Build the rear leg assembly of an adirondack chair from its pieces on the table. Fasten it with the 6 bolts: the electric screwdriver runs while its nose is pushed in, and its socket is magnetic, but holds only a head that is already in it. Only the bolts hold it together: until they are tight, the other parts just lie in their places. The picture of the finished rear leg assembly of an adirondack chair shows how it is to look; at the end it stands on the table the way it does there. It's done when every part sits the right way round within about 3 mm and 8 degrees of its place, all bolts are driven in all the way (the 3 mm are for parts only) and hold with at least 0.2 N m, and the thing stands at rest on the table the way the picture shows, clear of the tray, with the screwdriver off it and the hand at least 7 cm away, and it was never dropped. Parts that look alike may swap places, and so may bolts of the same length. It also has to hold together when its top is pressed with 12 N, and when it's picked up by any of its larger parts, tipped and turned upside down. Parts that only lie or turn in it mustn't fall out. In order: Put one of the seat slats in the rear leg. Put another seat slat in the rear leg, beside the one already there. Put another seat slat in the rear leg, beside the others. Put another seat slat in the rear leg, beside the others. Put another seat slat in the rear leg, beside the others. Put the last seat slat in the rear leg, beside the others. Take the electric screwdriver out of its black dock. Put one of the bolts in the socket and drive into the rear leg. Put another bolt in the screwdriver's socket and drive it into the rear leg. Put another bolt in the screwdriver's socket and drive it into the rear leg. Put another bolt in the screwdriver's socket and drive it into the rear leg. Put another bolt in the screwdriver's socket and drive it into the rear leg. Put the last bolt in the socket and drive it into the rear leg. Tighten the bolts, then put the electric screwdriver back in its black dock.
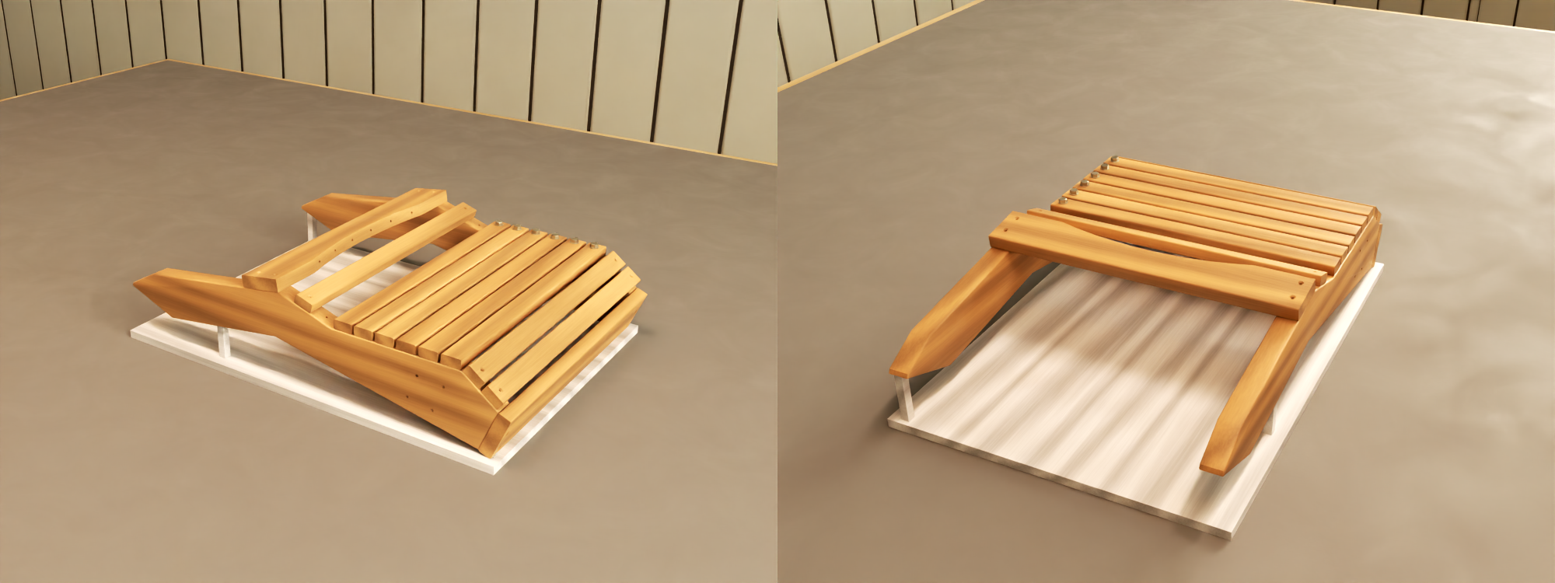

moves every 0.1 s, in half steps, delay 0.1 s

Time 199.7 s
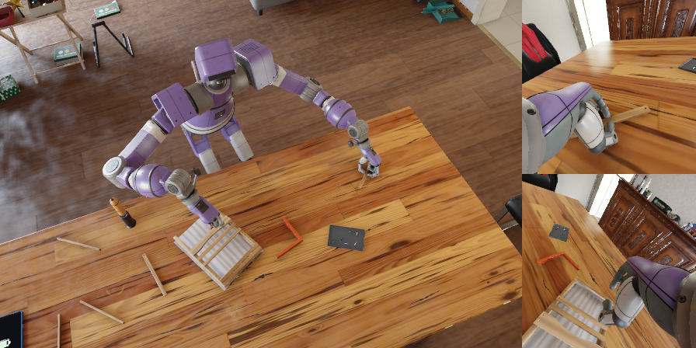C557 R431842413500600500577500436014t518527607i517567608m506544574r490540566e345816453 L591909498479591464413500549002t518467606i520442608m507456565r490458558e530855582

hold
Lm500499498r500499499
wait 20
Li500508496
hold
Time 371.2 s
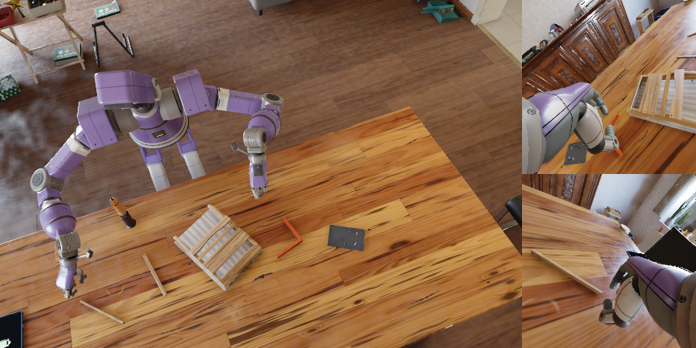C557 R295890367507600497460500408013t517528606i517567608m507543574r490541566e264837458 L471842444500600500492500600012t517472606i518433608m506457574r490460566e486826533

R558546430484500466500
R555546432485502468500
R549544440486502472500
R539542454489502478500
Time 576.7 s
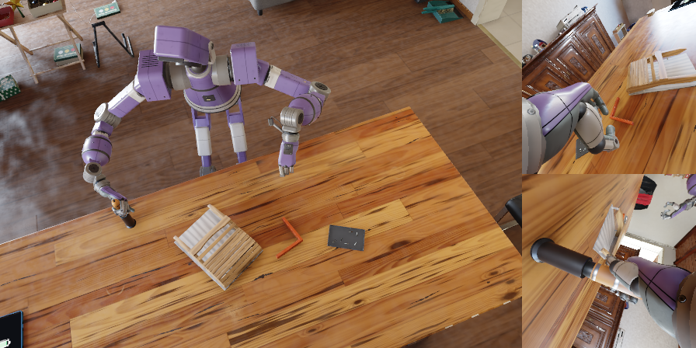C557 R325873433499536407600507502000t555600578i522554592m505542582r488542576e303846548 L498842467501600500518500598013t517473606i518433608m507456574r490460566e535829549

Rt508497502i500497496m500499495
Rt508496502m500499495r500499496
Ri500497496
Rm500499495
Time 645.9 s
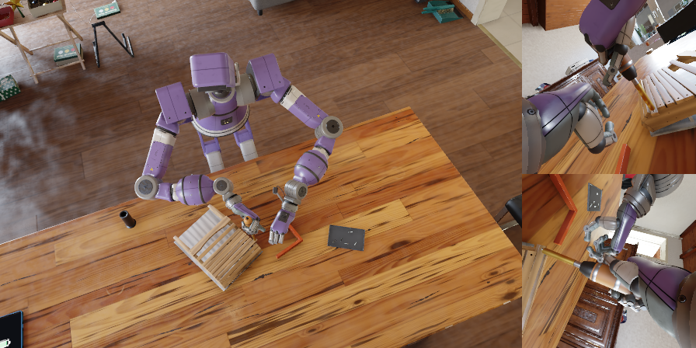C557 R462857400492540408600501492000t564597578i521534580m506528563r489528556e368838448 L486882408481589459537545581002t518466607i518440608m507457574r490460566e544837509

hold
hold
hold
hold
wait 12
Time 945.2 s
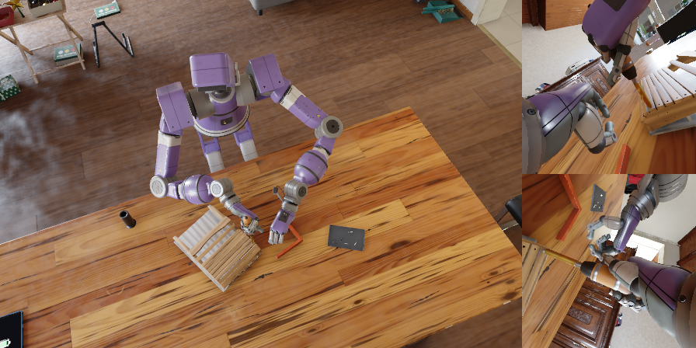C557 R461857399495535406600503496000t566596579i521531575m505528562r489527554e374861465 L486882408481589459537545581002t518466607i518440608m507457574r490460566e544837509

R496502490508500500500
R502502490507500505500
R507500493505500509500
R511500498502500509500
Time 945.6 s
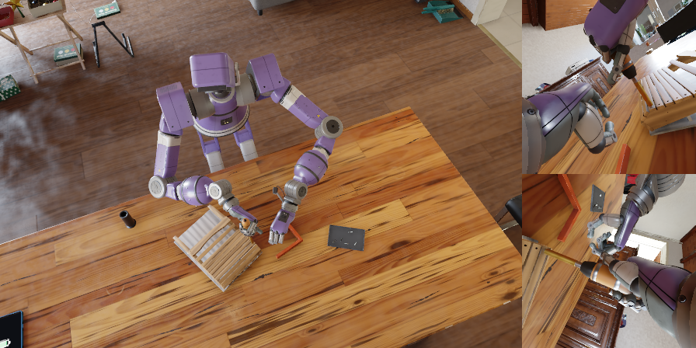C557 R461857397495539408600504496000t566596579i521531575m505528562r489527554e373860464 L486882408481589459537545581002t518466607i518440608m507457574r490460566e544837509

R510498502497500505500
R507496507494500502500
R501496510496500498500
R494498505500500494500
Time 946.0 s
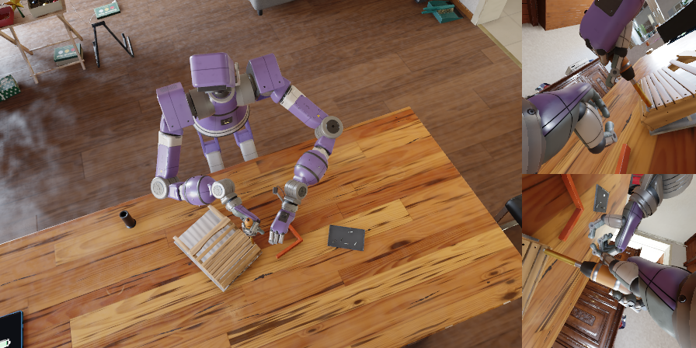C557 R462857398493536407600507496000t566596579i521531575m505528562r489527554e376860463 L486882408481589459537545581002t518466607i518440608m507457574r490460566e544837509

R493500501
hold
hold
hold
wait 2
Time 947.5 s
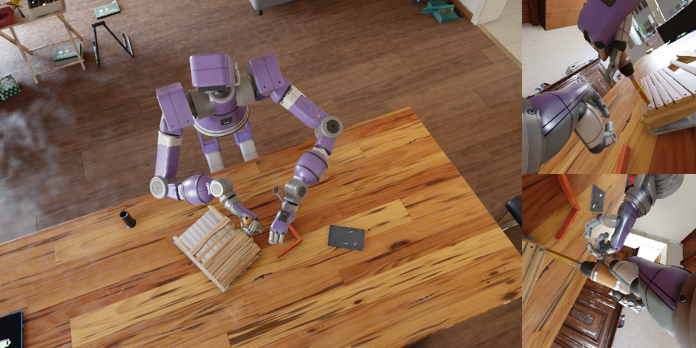C557 R462855398494537407600505496000t566596579i521531575m505528562r489527554e375859462 L486882408481589459537545581002t518466607i518440608m507457574r490460566e544837509

R500494500
hold
hold
R500500500
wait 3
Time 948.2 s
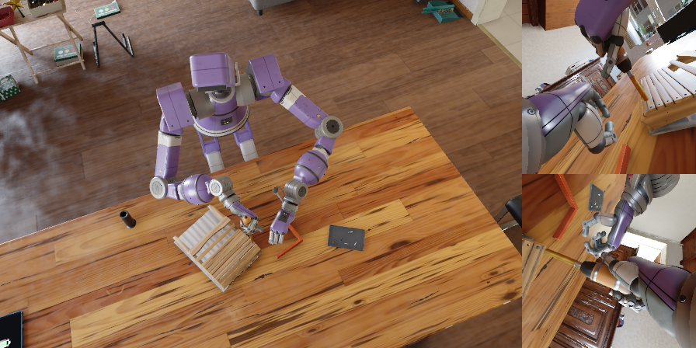C557 R461853398494537407600505496000t566596579i521531575m505528562r489527554e375859462 L486882408481589459537545581002t518466607i518440608m507457574r490460566e544837509

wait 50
R499500501501500499500 L504500502500498500500t500498499i500501499
R494502500507504496500 L518504502503492503500t500499500i500501500
R489504499515510492500 L535508503504484504500
R482508500522516489500 L553512506508476506500
R477510502528518486500 L568516507509468508500
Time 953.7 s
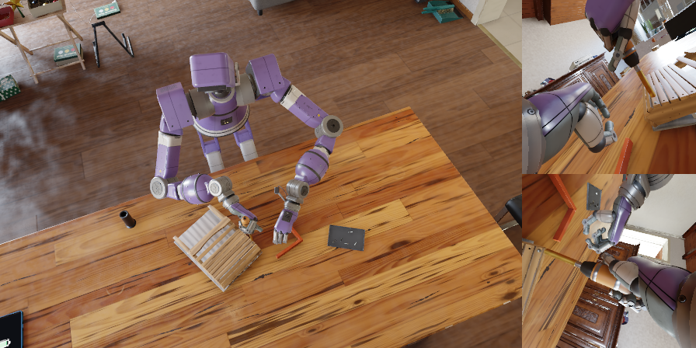C557 R459854398491545411599501490000t566596579i521531575m505528562r489527554e375860462 L492883409483590460528544586001t518465607i518441608m507457574r490460566e545840513

R476510500529520485500 L576516507511464509500
R475510499529520485500 L576518507511464509500e507512529
R476512500529520485500 L576516507511464509500
R476512500529522485500 L576516507511464509500
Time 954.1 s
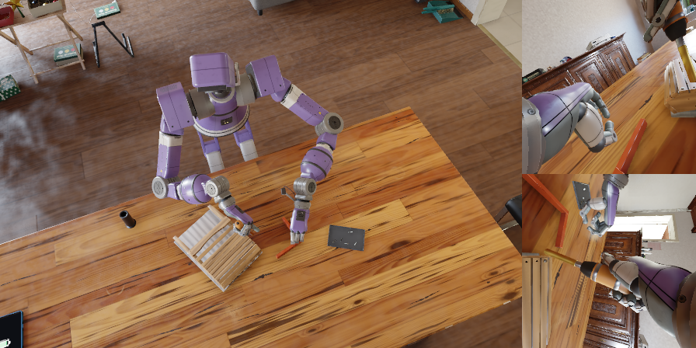C557 R454857398486561422597494478000t566596579i521531575m505528562r489527554e376861463 L506886411486592463506539592001t518465607i518441608m507457574r490460566e546842518

R475510499529522485500 L577516509511464509500
R473510497529520485500 L576516507511466506500
R473510497531520483500 L577518509511464506500
R475512499529520485500 L575516509511464509500
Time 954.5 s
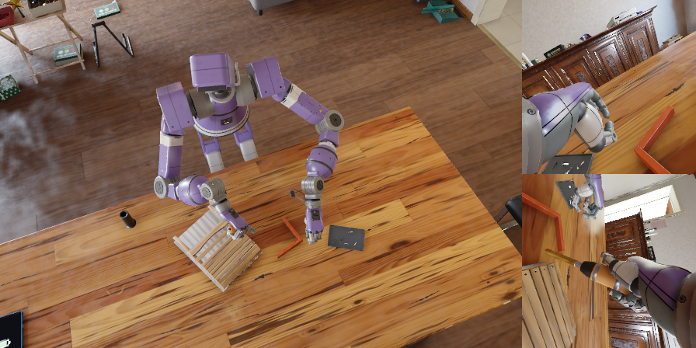C557 R449860399483577439592490462000t566596579i521531575m505528562r489527554e378862464 L522889412489594467480531593001t518465607i518441608m507457574r490460566e547844522

R475512499529520485500 L575516509511464509500e504496504
R473512497529522485500 L575514506511466509500
R472512496529522485500 L578514506511464509500
R473514497529520485500 L576516507511464509500
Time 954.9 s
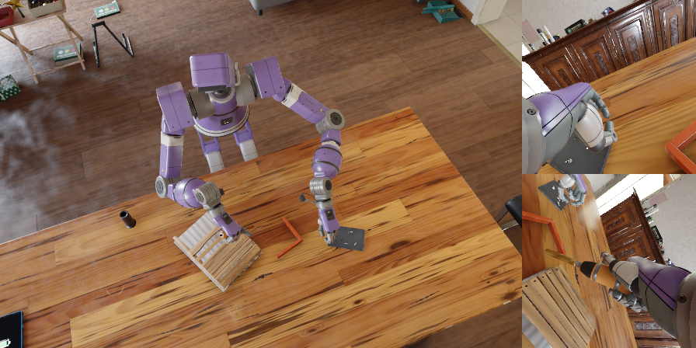C557 R443864399485591461583490445000t566596579i521531575m505528562r489527554e379862465 L539893414490595472452520586001t518465607i518441608m507457574r490460566e547843523

R472514498529520485500 L575518509511464506500
R472512498529520485500 L573516507511466506500
R472512498529520485500 L575516506511466509500
R475514499529520485500 L579516507511464509500
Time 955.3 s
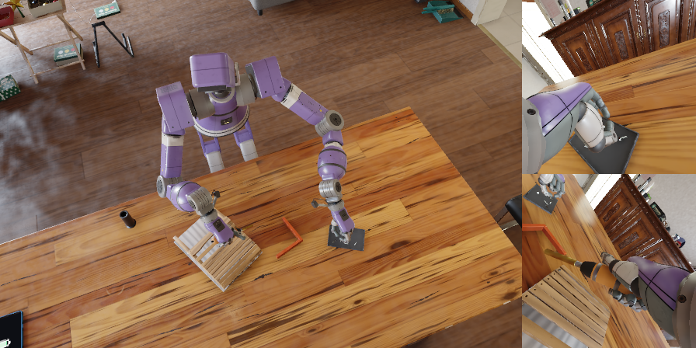C557 R437867399492598482573494432000t566596579i521531575m505528562r489527554e379863465 L555897416490597477431510572001t518465607i518441608m507457574r490460566e546844520

R482516500528520486500 L575516509511464509500
R493516504528520489500 L573514507511466506500
R526520514527518497500 L556514506510474505500e493490471
R561524523528518504500 L537512502505482503500
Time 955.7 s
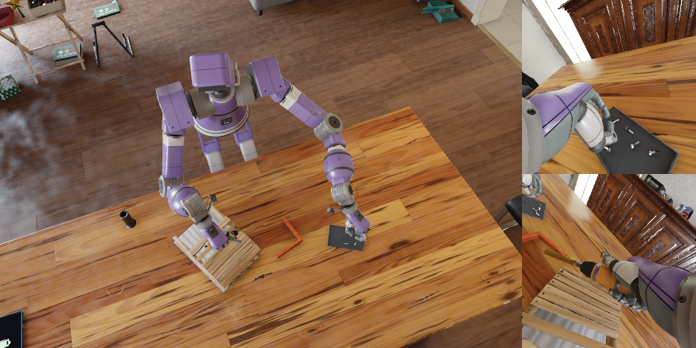C557 R437872401498600502563503422000t566596579i521531575m505528562r489527554e383863465 L569900418489598482417501555001t518465607i518441608m507457574r490460566e544842515

R586528530529516509500 L520518501
R594530534528514510500 L506520500
R597530537526514511500e565478477 L500514500
R601530538528514510500e551464468
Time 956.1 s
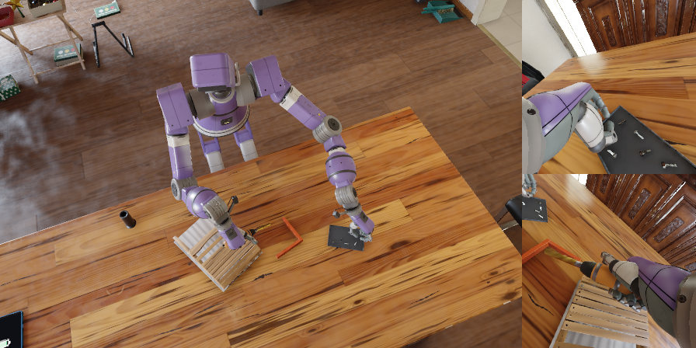C557 R453877407493598521555521419000t566596579i521531575m505528562r489527554e395862462 L571903418489598482415500552001t518465607i518441608m507457574r490460566e543843513

R597528537528514510500e549456462
R596530535528514510500e556454466
R597532537528514510500e564450470
R592528534526514509500e565448477
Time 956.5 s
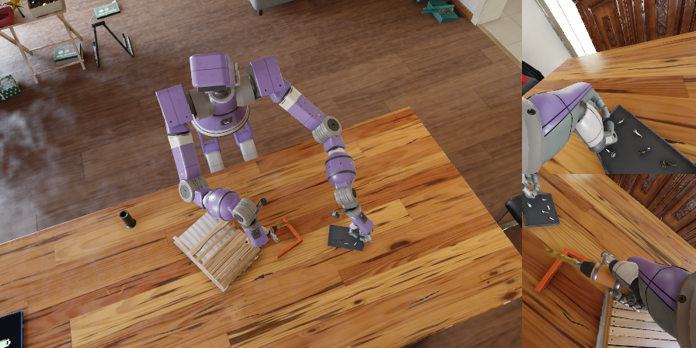C557 R475885417487589543542544421000t566596579i521531575m505528562r489527554e410851454 L572903418489598482415500552001t518465607i518441608m507457574r490460566e543843513

R578524530522512507500e560454486
R554516522515510505500
R529508512e524482500
hold
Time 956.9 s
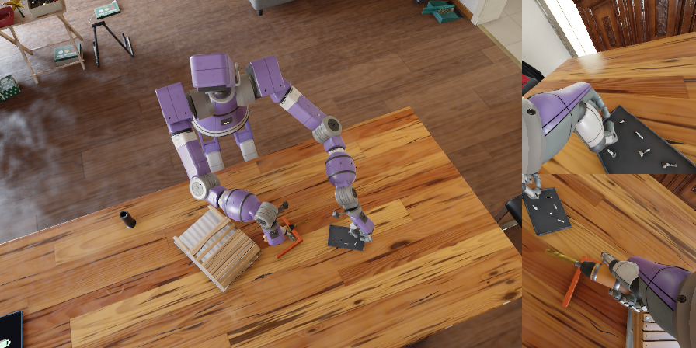C557 R487888422486583555534556424000t566596579i521531575m505528562r489527554e420845452 L572903418489598482415500552001t518465607i518441608m507457574r490460566e543843513

hold
R500498500500500497500
hold
hold
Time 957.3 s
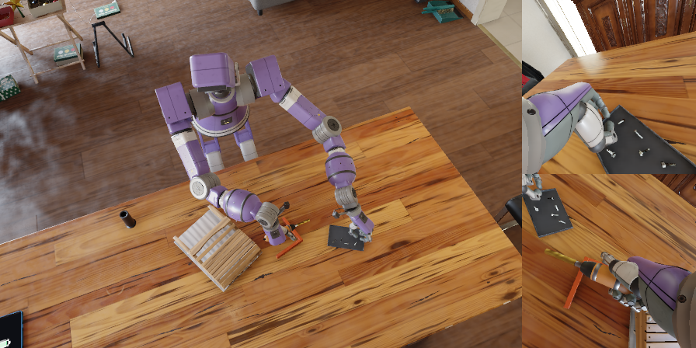C557 R487888422487583555535556424000t566596579i521531575m505528562r489527554e420844452 L571903418489598482415500552001t518465607i518441608m507457574r490460566e543843513

R500498500499500499500
hold
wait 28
L499500499
L491506487500502500500
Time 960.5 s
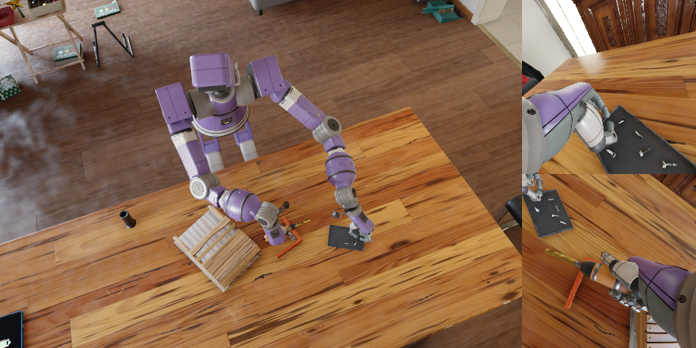C557 R487888422487583554535555424000t566596579i521531575m505528562r489527554e420844452 L572903418489598482415500552001t518465607i518441608m507457574r490460566e543843513

L485512474
L484518476500502500500
L492518488500502500500
L499512499
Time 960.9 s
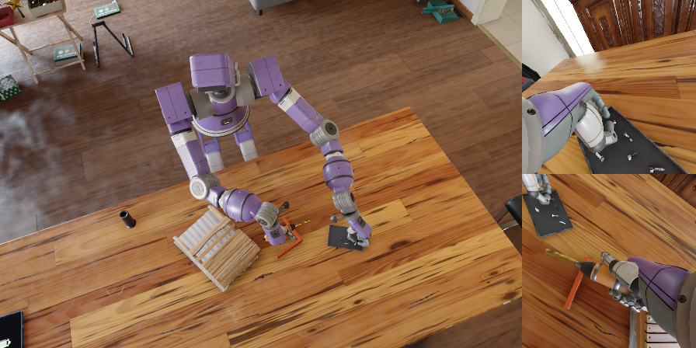C557 R487888422487583554535555424000t566596579i521531575m505528562r489527554e420844452 L569906414489598483415500553001t518465607i518441608m507457574r490460566e540843509

hold
hold
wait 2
L500502500
L500506500
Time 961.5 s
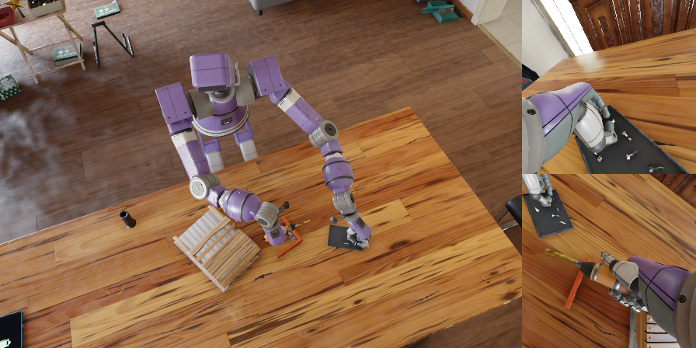C557 R487888422487583554535555424000t566596579i521531575m505528562r489527554e420844452 L569907414489598482415500553001t518465607i518441608m507457574r490460566e539844508

L500508500
L500506500
L500504500
L500506500
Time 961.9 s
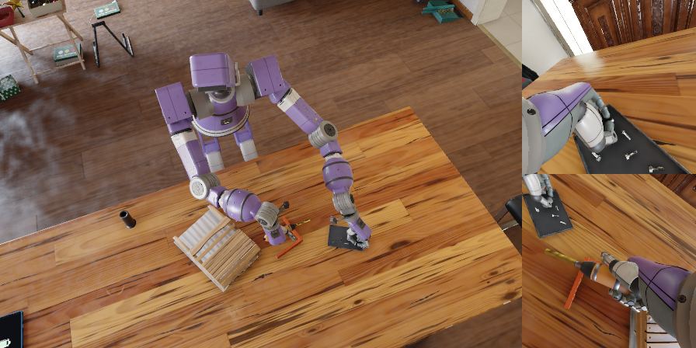C557 R487888422487583554535555424000t566596579i521531575m505528562r489527554e420844452 L569908414489598482416500554001t518465607i518441608m507457574r490460566e539844508

L501508501
L501508501500500500500
hold
L500506503
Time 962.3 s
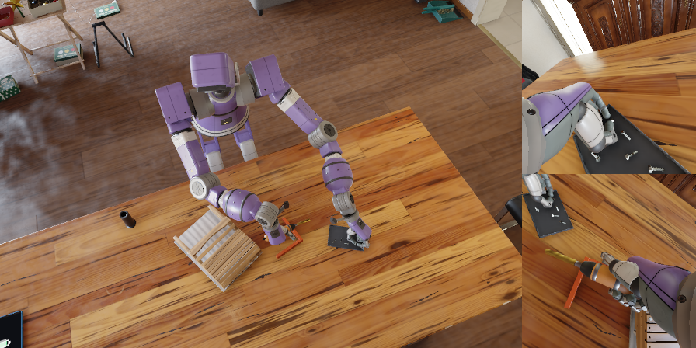C557 R487888422487583554535555424000t566596579i521531575m505528562r489527554e420844452 L569908414490598482416501553000t518465607i519442607m507457574r490460566e539844508

Lt499497500i500504501
hold
hold
L501504501t500498500i501505500
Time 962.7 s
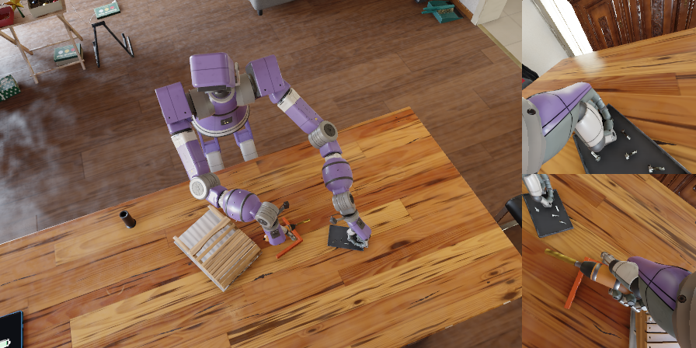C557 R487888422487583554535555424000t566596579i521531575m505528562r489527554e420844452 L569908414489598482416501554000t518462606i519445608m507457574r490460566e539844508

hold
Lt500497500
Lt500500499i500501499
Lt500498498i500503498m500500498r500499499
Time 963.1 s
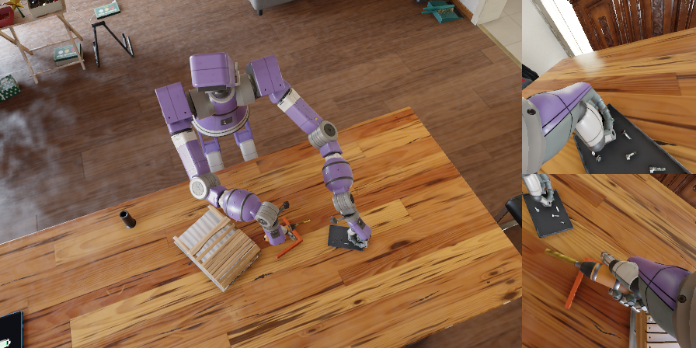C557 R487888422487583554535555424000t566596579i521531575m505528562r489527554e420844452 L569908414489598482416501553000t518461606i519448608m507457574r490460566e539844508

L500498500m500500497r500500497
L499490501t501497499i501504498
L500476500t501496499m500500497r500500497
L500466500m500500497r500500497
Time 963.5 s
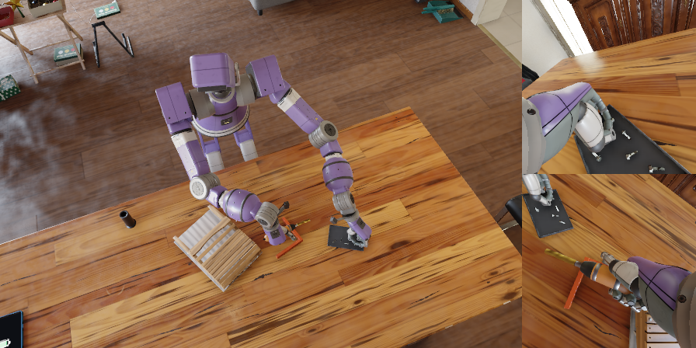C557 R487888422487583554535555424000t566596579i521531575m505528562r489527554e420844452 L569907414489598482415500553000t518461606i519449608m507457571r490460563e539844508

L500470500t500495498i500504498m500500497
Lm500500497r500500497
L500498500m500500497r500499497
Li501505497m500500497
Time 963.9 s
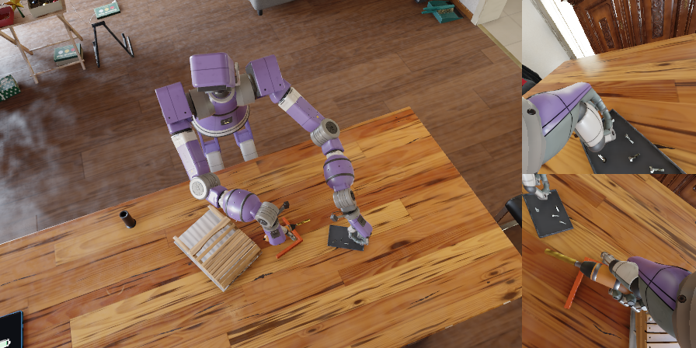C557 R487888422487583554535555424000t566596579i521531575m505528562r489527554e420844452 L569903414489598482415500553000t517461606i519449608m507457568r490460560e541843510

Lm500500497r500499498
Lr500499498
Lm500499498
Lr500499499
Lr500499499
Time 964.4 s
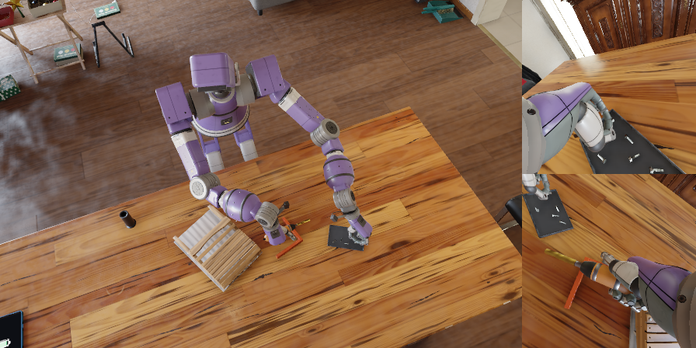C557 R487888422487583554535555424000t566596579i521531575m505528562r489527554e420844452 L569903414489598482416500553000t517461606i519449608m507456563r490458556e541843509

Lm500499499
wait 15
L499500501t501495497
L488496508496502498500t502492495i502508495m500500501r500500501
L475492517489508497500t502489494i502510493
L457488527481514493500
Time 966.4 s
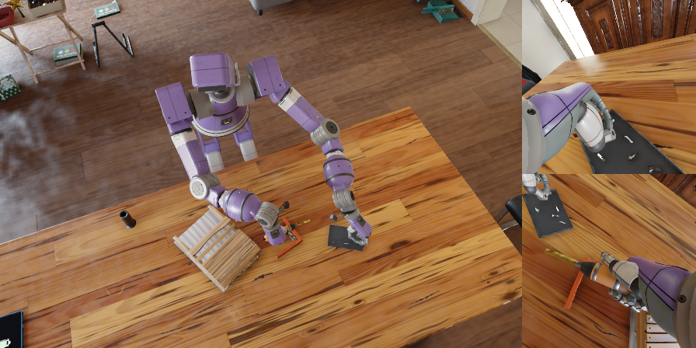C557 R487888422487583554535555424000t566596579i521531575m505528562r489527554e420844452 L568902414489598481416501554000t518461606i519449608m507455563r490457556e541843511

L443482538475516490500r500500499
L432480541472518490500m500500499
L431480543472520490500
L431482543471522491500e514508579
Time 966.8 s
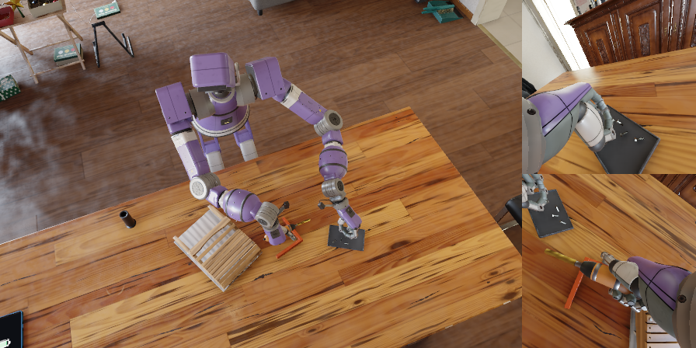C557 R487888422487583554535555424000t566596579i521531575m505528562r489527554e420844452 L556898421494593465424518562000t518460606i520449608m507455563r490457556e546848531

L434482543471520491500
L434482543471522491500
L435480542472522490500
L437480540472520490500
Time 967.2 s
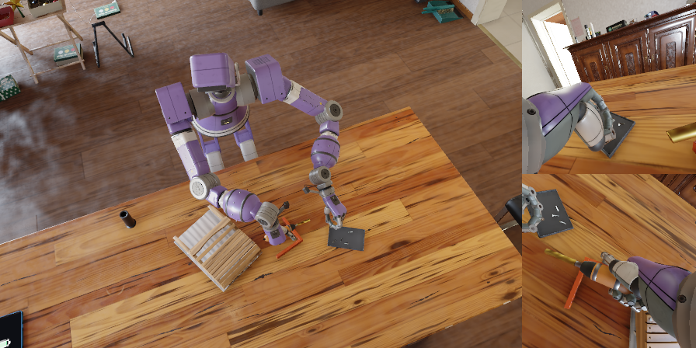C557 R487888422487583554535555424000t566596579i521531575m505528562r489527554e420844452 L544895429494586450434534567000t518460606i520449608m507455563r490457556e547849542

L435482539472518490500
L447486528478514493500
L464490513486510496500
L473494500493506498500
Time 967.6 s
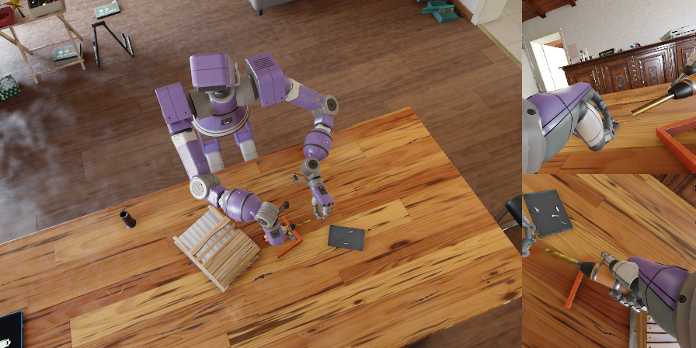C557 R487888422487583554535555424000t566596579i521531575m505528562r489527554e420844452 L531890436492576435446551567000t518460606i520449608m507455562r490457556e543854554

L478496493e496506493
L485496492
L495498497
hold
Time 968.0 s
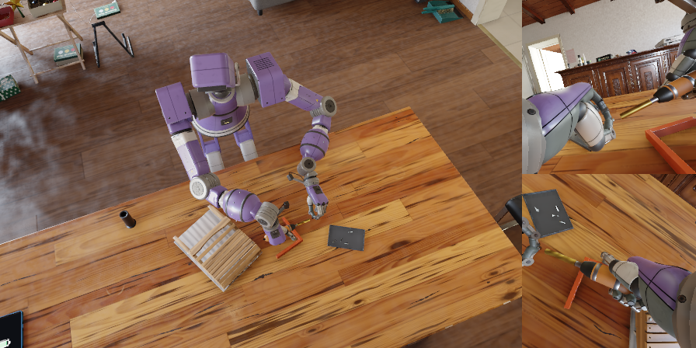C557 R487888422487583554535555424000t566596579i521531575m505528562r489527554e420844452 L527889435491575434447553567000t518460606i520449608m507455562r490457556e543855553

hold
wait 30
L496498498
L488498495
L485498495
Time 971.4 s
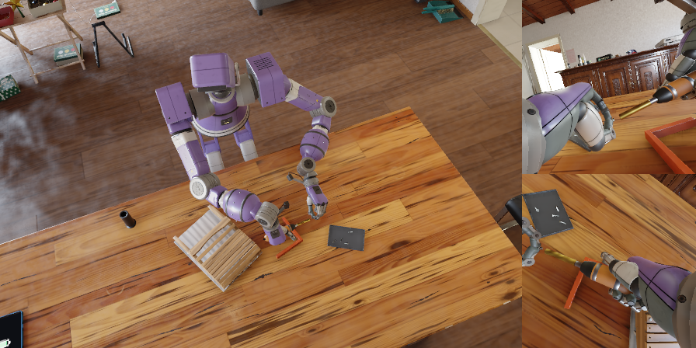C557 R487888422487583554535555424000t566596579i521531575m505528562r489527554e420844452 L527889434491575434447553567000t518460606i520449608m507455562r490457556e543855553

L489496497
L495496497
L496498498
L496500498
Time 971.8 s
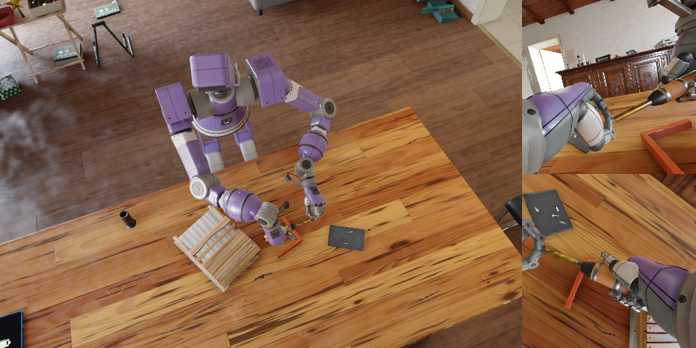C557 R487888422487583554535555424000t566596579i521531575m505528562r489527554e420844452 L524888433491575434447553567000t518460606i520449608m507455562r490457556e542856552

L496498498
L497498497
Li502511493
L497500497
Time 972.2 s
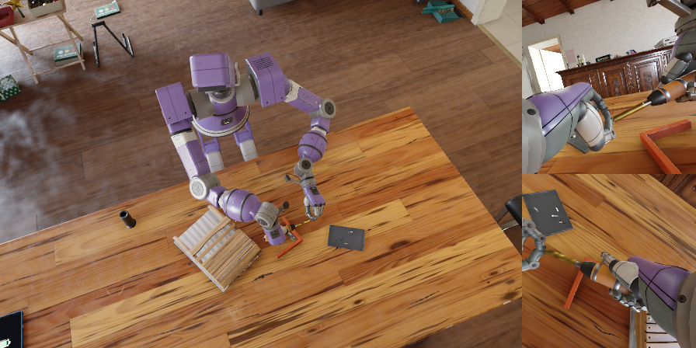C557 R487888422487583554535555424000t566596579i521531575m505528562r489527554e420844452 L524888433491575434447553567000t518460606i520449608m507455562r490457556e542856551

L497498497
L499498499
L499496501
hold
